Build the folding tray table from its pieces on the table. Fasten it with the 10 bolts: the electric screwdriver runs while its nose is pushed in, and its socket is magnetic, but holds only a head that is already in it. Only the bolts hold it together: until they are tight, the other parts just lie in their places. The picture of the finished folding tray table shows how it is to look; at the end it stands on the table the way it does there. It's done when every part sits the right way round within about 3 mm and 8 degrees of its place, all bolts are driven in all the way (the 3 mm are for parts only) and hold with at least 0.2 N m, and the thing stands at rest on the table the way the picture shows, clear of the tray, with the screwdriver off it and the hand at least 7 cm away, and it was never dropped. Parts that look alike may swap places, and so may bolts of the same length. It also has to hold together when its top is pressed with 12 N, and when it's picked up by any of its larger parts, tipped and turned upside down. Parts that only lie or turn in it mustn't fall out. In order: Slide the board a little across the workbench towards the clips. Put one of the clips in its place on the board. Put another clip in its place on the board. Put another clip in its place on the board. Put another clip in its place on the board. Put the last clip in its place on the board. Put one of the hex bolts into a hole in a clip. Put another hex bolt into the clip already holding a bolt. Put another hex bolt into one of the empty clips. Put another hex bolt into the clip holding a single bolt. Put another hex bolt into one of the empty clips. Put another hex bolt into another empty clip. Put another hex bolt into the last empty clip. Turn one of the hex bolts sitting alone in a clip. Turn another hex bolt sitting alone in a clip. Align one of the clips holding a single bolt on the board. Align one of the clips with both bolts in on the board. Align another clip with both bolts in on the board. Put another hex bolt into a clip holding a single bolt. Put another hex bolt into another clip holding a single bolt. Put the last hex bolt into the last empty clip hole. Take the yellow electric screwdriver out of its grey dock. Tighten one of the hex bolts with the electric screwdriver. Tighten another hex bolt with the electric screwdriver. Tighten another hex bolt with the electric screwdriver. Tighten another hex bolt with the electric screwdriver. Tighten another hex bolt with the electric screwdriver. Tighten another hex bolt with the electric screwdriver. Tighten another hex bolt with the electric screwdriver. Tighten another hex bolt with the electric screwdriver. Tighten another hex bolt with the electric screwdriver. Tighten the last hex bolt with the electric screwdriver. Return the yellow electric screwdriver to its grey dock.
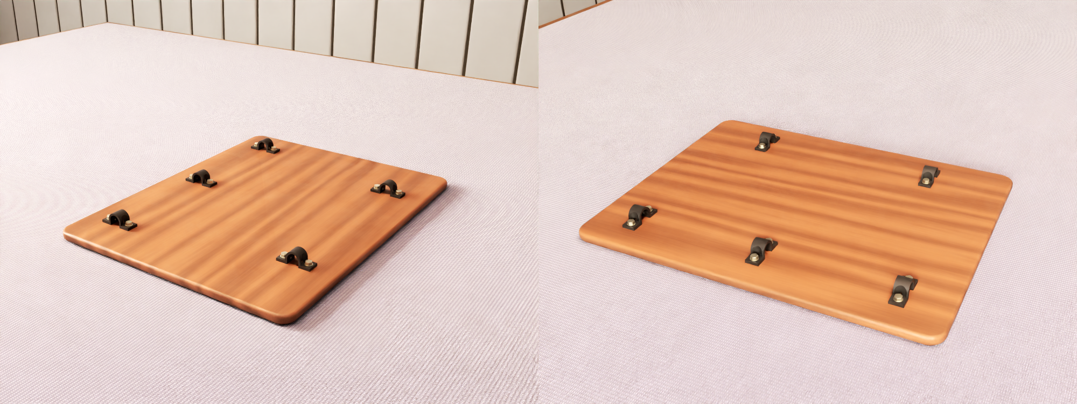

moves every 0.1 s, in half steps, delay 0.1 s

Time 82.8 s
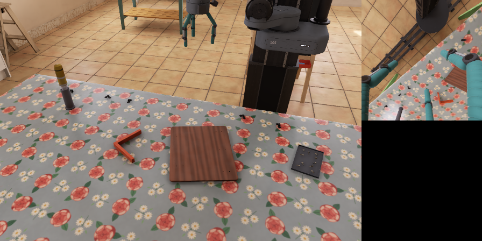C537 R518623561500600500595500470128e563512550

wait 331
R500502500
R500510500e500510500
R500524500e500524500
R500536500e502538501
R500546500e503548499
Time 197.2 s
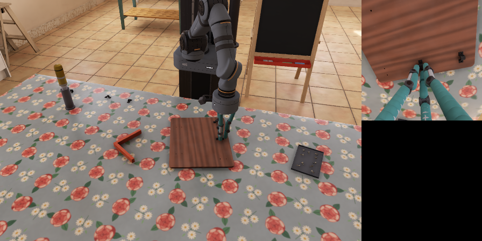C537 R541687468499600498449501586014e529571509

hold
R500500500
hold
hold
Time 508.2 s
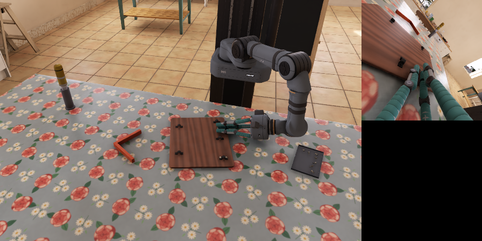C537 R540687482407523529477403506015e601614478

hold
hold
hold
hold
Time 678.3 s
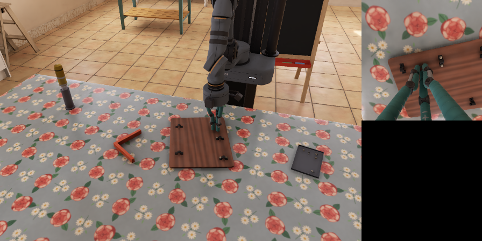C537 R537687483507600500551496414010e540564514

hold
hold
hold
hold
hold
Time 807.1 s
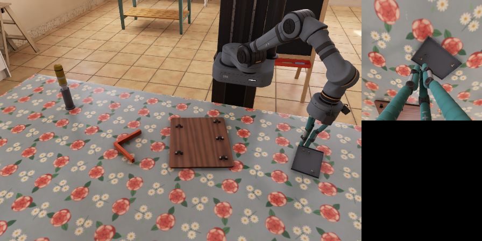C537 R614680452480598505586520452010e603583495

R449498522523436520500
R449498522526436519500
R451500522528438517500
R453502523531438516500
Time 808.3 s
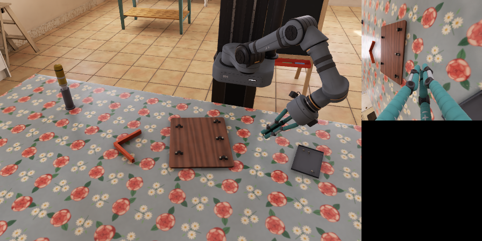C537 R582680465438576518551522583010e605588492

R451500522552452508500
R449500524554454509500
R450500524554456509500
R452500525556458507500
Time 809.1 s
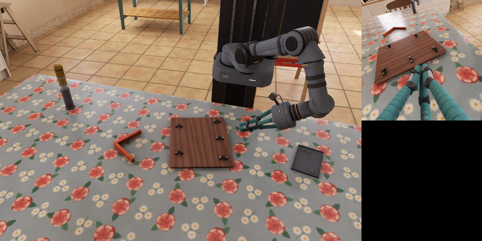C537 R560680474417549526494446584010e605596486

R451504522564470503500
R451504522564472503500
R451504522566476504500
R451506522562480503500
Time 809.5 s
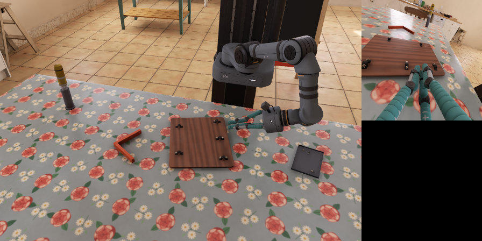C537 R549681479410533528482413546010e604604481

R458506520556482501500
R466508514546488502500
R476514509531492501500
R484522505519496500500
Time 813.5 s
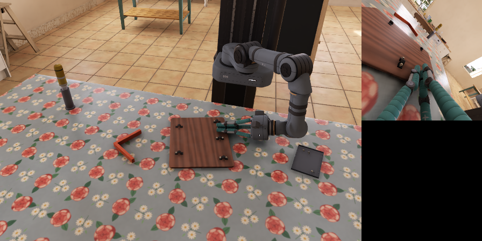C537 R540687482406521529481402508010e603615477

hold
hold
hold
hold
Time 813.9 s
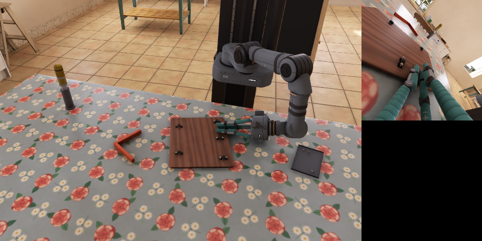C537 R540687482406521529481402508015e603615477

hold
hold
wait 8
R500496500
R503484497
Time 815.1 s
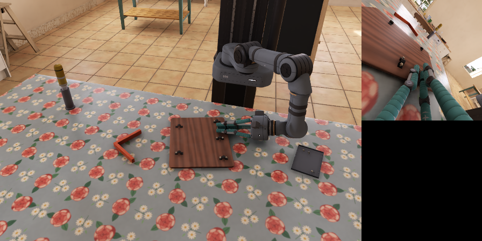C537 R540687482406521529481402508015e603615477

R508472496496500499500
R511462497484504499500
R509462497469508499503
R505476497456512499500
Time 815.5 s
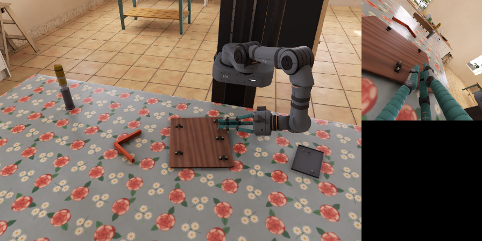C537 R543679481408527528480405525017e602606480

R500492500448516498500
R499500502442520497500
R497500501440524496500
R497500501438526497500
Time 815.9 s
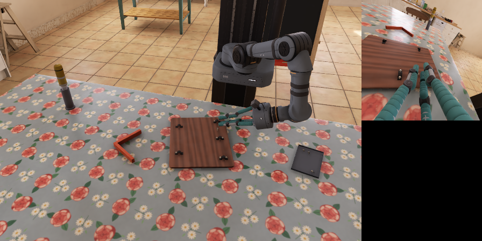C537 R542679482412540527483422561018e597595484

R498500499439528495500
R497500501440532496500
R496502501441536494500
R496504501444536493500
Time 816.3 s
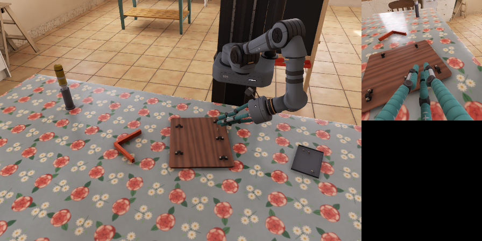C537 R541679482422557524502463593018e590586489

R497502501445538493500
R496502501445542493500
R496504501448544492500
R493502502451546491500
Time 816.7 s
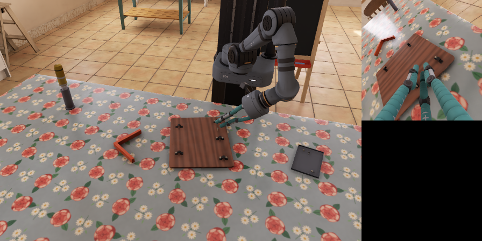C537 R541679482431569522527496596018e582578495

R494502500452546491500
R494502500454548492500
R496502499457552491500
R498502499459552489500
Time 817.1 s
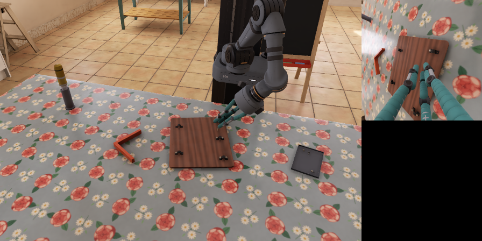C537 R540680482444581518560524577018e574572501

R497502501460554487500
R495502503462556488500
R495502503464556487500
R495504503469558486500
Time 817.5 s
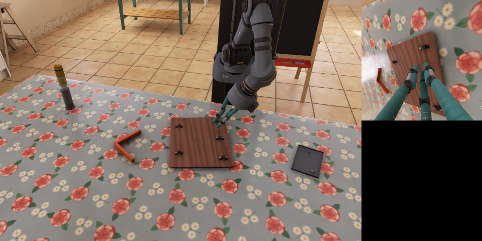C537 R539680483460591513589534531018e565567508

R495504503471558485500
R495504503473560485500
R495502503474562483500
R495502503478562483500e471494531
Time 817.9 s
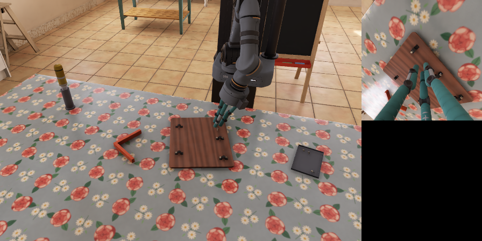C537 R537681483477597509595525482018e558565514

R495500503480562483500
R498500499483562482500
R496502501485562481500
R496504501489560482500
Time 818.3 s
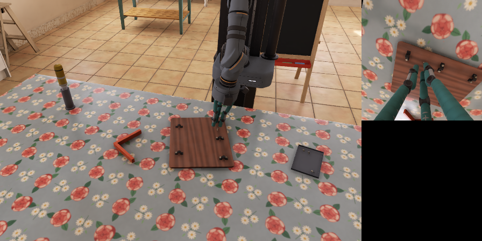C537 R537681484491600505582510443018e552564518

R497504501493554483500
R498502499494544486500
R497502501495534488500
R497502501497526491500
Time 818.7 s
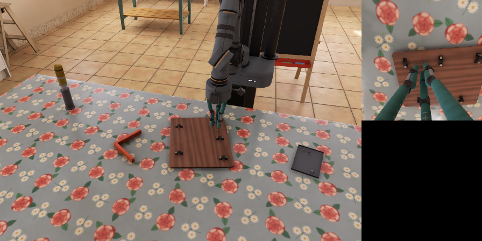C537 R536682484503600501558499418018e547564520

R499502502498518493500
R500502500501508496500
R500500500501502498500
hold
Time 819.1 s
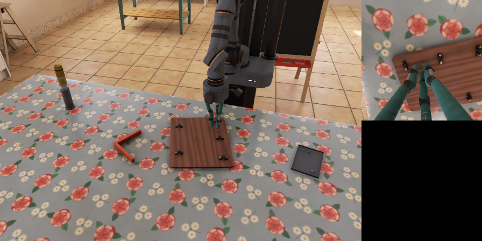C537 R536682484507600500550497414018e545564520

hold
hold
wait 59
R500504500
R501518498
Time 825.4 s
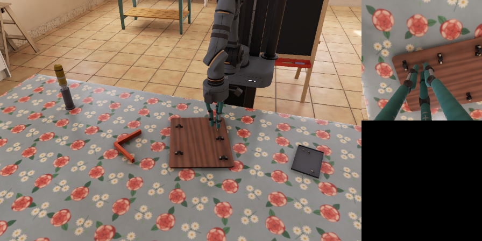C537 R536683484507600500551497414018e545564520

R501528496499500502500
R501524496
R501510498
hold
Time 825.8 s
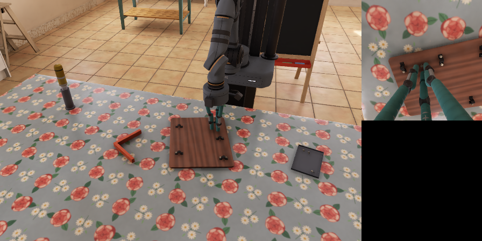C537 R536687483506600500551497414018e544566516

hold
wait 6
R500500500500500500490
hold
hold
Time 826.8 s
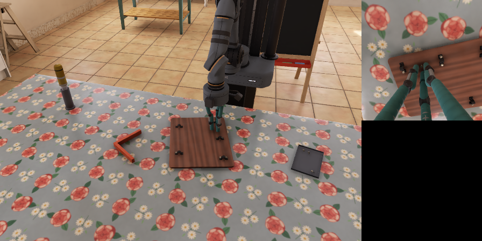C537 R536687483506600500551497414011e544566516

hold
hold
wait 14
R500492500
R500480500
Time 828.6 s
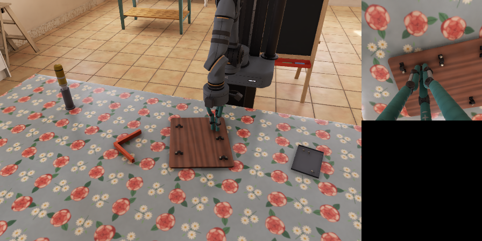C537 R536686483506600500551497414010e544565517

R482474503
R457476510
R433484512
R419492512
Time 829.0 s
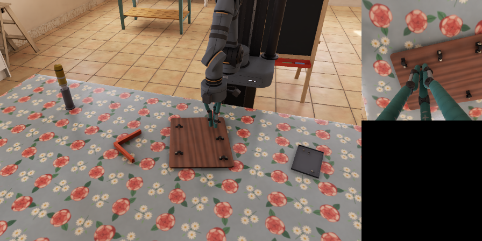C537 R530682485506600500551497414010e541564521

R410496514
R405498514
R406500512500500500500
R410504512
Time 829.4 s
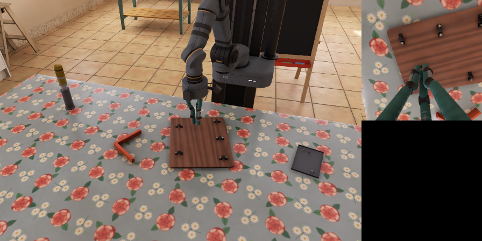C537 R508681488507600500551497414010e528567522

R424504509
R436500509
R452500506
R468502502
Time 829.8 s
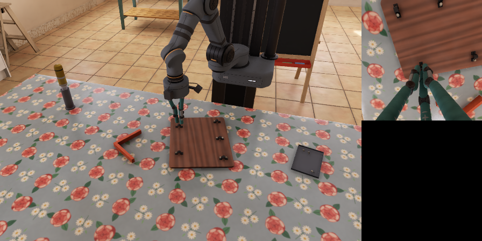C537 R494681489507600500551497414010e519569523

R483504501500500500500
hold
R500500500
hold
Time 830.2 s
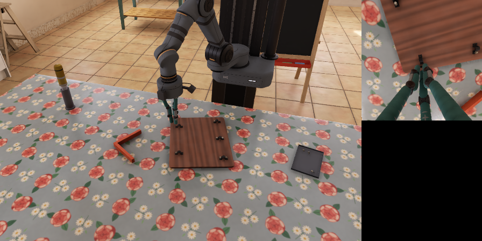C537 R492682490507600500551497414010e517570522

hold
hold
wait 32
R500502500
R500512500
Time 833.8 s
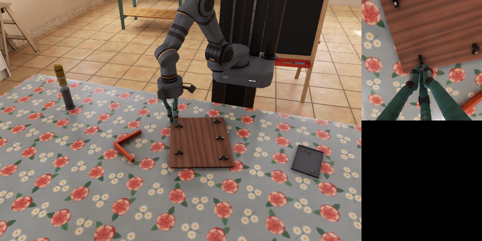C537 R492682489507600500551497414010e518570522

R501526498503500499500
R501524498
hold
hold
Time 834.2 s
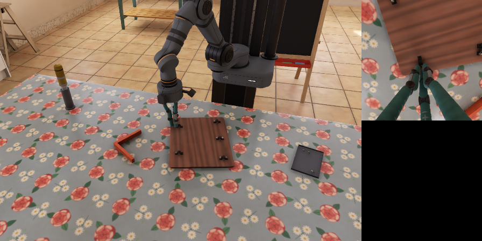C537 R492686489508600501551497414010e516572520

R500500500
hold
hold
hold
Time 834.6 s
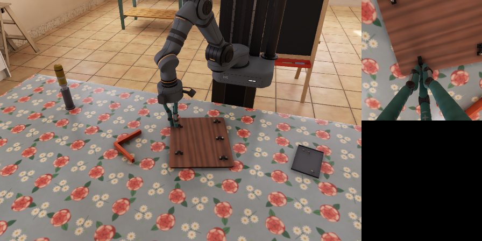C537 R492686489507600501551497414010e516572520

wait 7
R499500502
R499500502498500499500
hold
hold
hold
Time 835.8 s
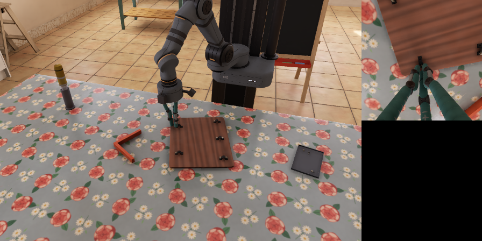C537 R492686489508600500551496414010e516572521

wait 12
R501500498502500501500
hold
hold
hold
